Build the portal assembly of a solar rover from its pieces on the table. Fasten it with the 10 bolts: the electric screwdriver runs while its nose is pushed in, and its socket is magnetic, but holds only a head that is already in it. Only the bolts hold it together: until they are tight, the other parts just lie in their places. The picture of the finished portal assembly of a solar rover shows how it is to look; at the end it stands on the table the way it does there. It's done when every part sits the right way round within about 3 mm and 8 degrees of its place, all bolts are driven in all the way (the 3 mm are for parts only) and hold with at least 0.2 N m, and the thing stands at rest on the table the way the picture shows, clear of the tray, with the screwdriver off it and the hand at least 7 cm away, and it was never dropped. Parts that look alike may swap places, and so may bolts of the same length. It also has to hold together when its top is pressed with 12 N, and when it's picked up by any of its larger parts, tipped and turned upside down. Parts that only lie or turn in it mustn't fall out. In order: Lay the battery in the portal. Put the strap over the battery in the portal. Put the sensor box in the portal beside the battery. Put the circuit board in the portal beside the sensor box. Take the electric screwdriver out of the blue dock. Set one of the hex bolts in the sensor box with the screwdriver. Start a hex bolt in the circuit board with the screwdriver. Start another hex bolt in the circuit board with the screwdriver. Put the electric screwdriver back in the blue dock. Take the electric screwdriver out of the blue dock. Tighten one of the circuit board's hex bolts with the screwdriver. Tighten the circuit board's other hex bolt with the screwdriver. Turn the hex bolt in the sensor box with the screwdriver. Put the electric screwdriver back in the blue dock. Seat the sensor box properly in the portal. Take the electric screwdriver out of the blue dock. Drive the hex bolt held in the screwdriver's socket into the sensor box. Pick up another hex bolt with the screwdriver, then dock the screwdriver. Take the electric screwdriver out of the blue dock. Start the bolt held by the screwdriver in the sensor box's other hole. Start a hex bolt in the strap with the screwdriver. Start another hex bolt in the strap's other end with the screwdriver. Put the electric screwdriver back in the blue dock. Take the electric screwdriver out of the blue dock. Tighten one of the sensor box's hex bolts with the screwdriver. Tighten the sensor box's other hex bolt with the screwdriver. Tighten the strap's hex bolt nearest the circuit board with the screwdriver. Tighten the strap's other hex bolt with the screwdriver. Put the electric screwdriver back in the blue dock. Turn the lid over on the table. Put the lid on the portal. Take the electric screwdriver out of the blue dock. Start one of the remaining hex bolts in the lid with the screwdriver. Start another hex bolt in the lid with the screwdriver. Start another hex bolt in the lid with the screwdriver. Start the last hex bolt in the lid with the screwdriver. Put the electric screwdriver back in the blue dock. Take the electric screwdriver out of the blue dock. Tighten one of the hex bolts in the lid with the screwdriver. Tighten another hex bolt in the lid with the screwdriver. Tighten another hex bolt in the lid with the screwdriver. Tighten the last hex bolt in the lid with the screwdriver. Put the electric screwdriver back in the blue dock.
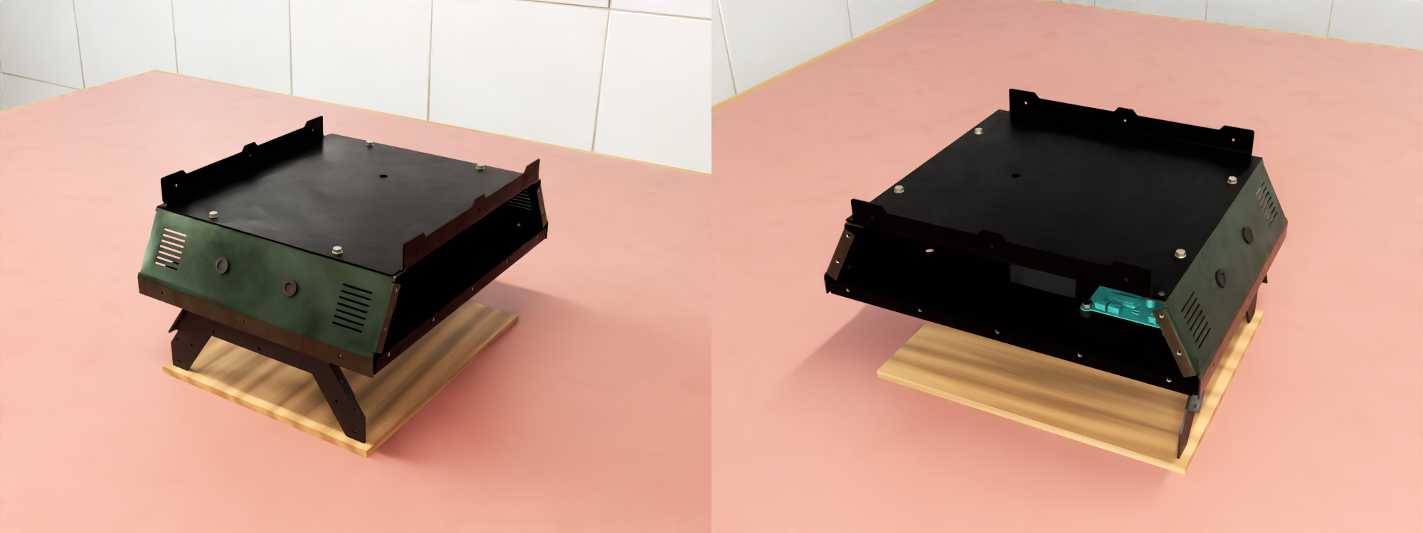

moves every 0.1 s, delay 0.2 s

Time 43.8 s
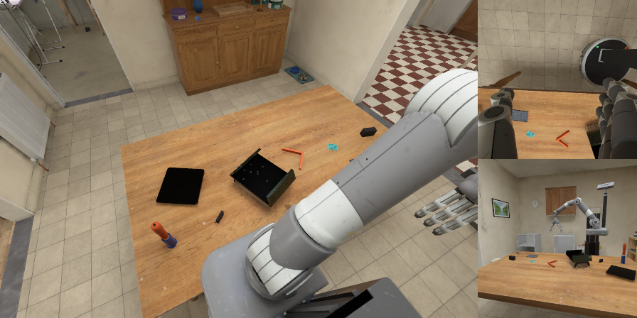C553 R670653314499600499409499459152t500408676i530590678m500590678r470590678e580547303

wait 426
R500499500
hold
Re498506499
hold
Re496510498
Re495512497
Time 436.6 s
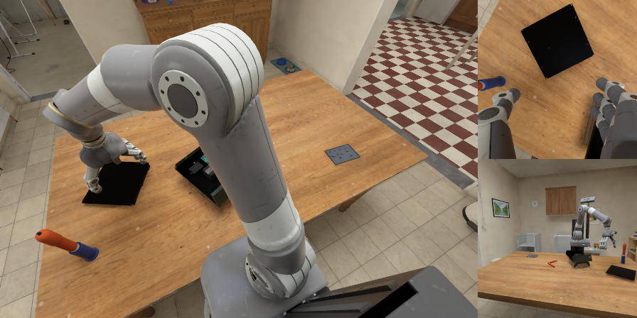C553 R399640345481597513554499584133t500420677i530576679m500576679r470576679e494533301

R496482486505488512500t500506500i500488500m500488500r500487500
R496488484504488512500t500508499i500487500m500488500r500487500
R496492484504487513500t500509499i500488500m500489500r500488500
R497495486503488512500t500509499i500489500m500488500r500490500
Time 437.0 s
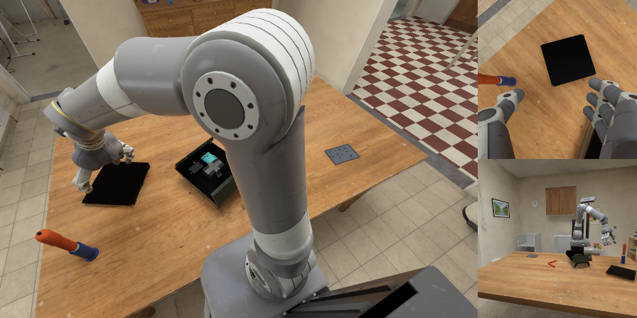C553 R396630339461591517537499593112t500427677i530562678m500563678r470561678e505528292

R497498488502489511500t500509500i500495500m500495500r500495500
R496500489502490511500t500510500i500496500m500495500r500496500
R497500490501491511500t500511500m500497500
R498501491500491510500t500501500i500499500m500499500r500499500
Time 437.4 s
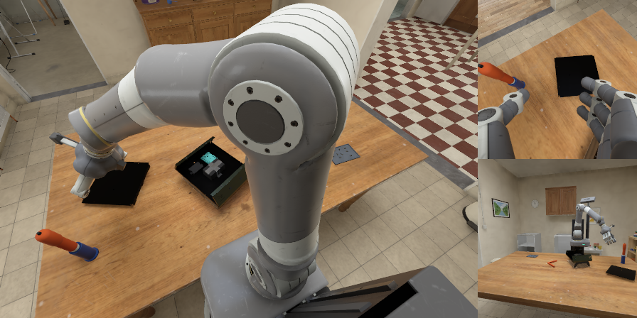C553 R394628332443581512520499598091t500438676i530551678m500552678r470551678e511526286

R497503492500491509500t500503500i500496500m500497500r500497500e506500509
R496503492500491509500t500507500i500494500m500494500r500495500
R496502492500490511500t500512500i500493500m500492500r500493500e507502520
R496502491499491511500t500512499m500494499
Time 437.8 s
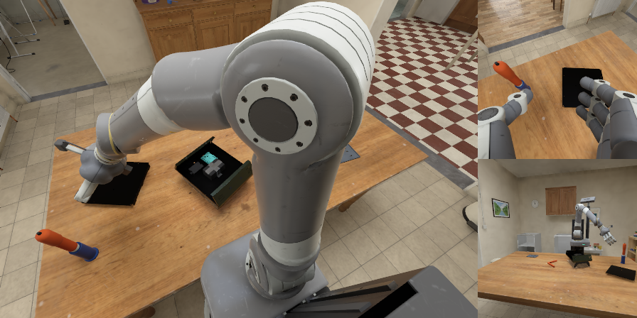C553 R393629328432573505507500600082t500444676i530548678m500549678r470548678e514525285

R495502490499490511500t500501500i500504500m500504500r500504500e510506533
R494502488499489511500t500497500
R496503489498489512500
R495504488497488514500m500502500
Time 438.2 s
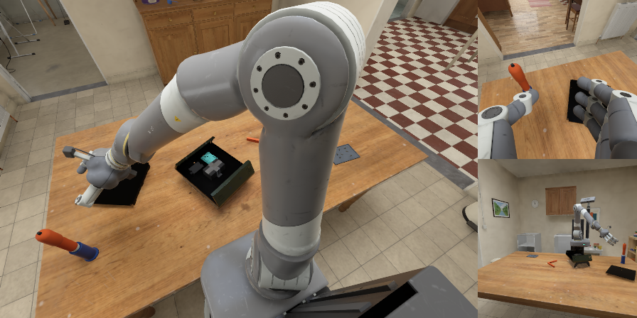C553 R390630324421561494492500600069t500453676i530545678m500545678r470545678e517527296

R495505488496487514500
R496508488496487513500e508533561
R495510486496487513500
R494512486495487513500
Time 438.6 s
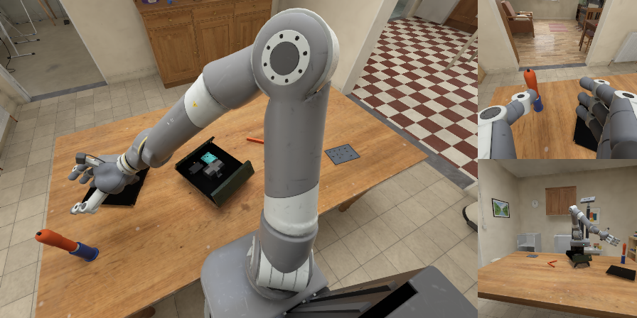C553 R388631318413544476474501597075t500450676i530548678m500549678r470548678e522535318

R494517486494487512500
R495521487494488511500
R495526487494488511500
R494530488493488510500
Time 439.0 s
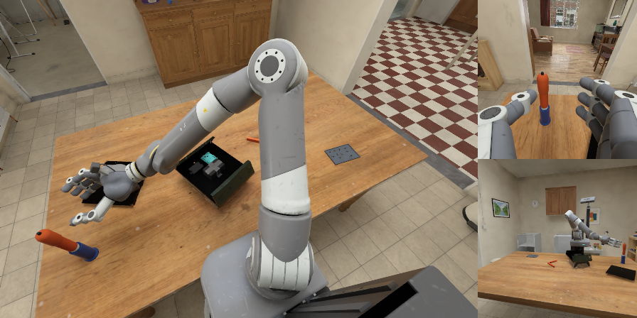C553 R385637311413524457456501590075t500450676i530548678m500549678r470548678e522554344

R494533489493488510500
R494534490493489509500
R492533489495493506500
R488531487498496503500
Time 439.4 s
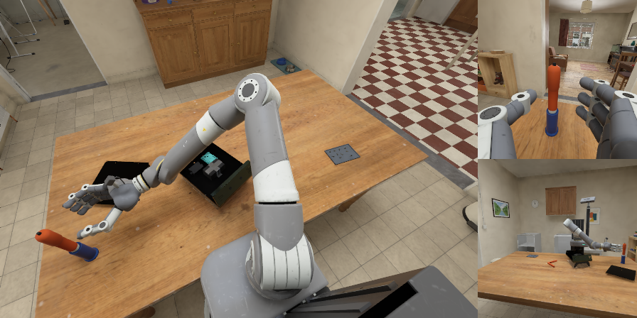C553 R382650305420505440440501580075t500450676i530548678m500549678r470548678e514581361

R485522485
R484512485
R486504487
R490500489
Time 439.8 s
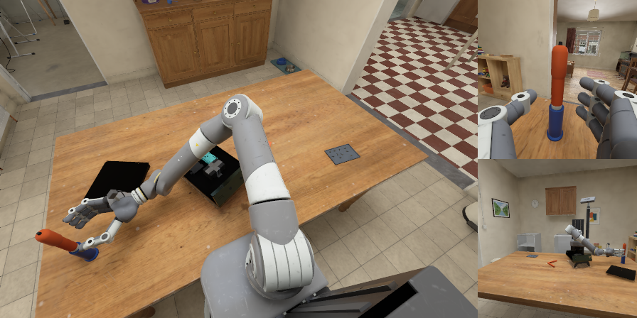C553 R377662299424499435435501576075t500450676i530548678m500549678r470548678e505599366

R494499494
hold
hold
hold
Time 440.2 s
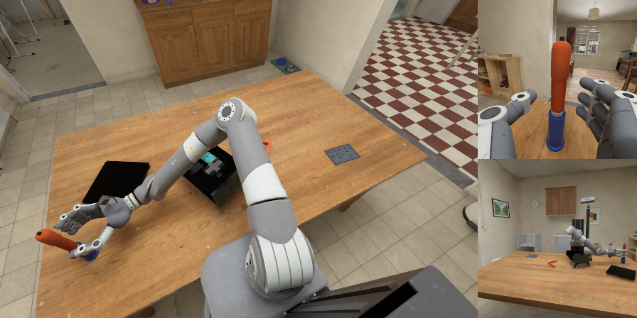C553 R373662296424500435435501576075t500450676i530548678m500549678r470548678e500602365

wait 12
Rt500502500i500498500m500498500r500498500
R498500498t500505500i500495500m500495500r500495500
R494501495500500499500
R491501494501500498500t500505500i500495500m500495500r500495500
R491501495t500505500i500495500m500495500r500495500
